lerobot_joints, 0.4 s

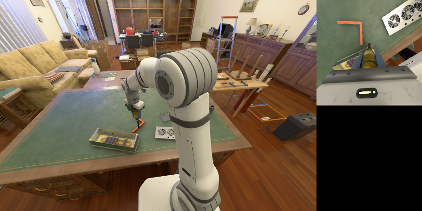R joints -28 17 107 -1 56 -114, 485 221 214, 1 0 -100, -61 -79 0, 33. Torso joints 430. Base. Camera 7 140 709, 74 -9 -66, -12 -99 0
{"j1.pos": -27.8, "j2.pos": 16.6, "j3.pos": 107.4, "j4.pos": -1.2, "j5.pos": 55.8, "j6.pos": -114.4, "grip.pos": 30, "t1.pos": 430.0, "forward.pos": 0.0, "left.pos": 0.0, "turn_left.pos": 0.0}

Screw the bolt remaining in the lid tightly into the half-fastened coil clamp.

{"j1.pos": -38.0, "j2.pos": 19.6, "j3.pos": 100.7, "j4.pos": -0.8, "j5.pos": 59.7, "j6.pos": -112.0, "grip.pos": 0, "t1.pos": 430.1, "forward.pos": -0.1, "left.pos": 0.0, "turn_left.pos": 0.0}
